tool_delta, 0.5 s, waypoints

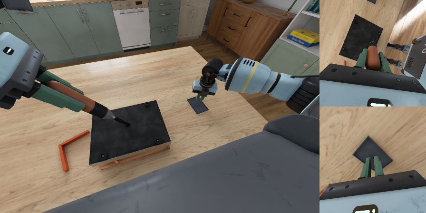R 226 508 432, 0 100 2, 98 1 -20, 11. L -177 185 159, 43 89 14, 45 -7 -89, 32. Base. Head -18 53. Camera 551, 0 80 60, 100 0 0

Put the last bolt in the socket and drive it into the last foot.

R500500512500500500500 L500500500500500500468 B500500500 E501500
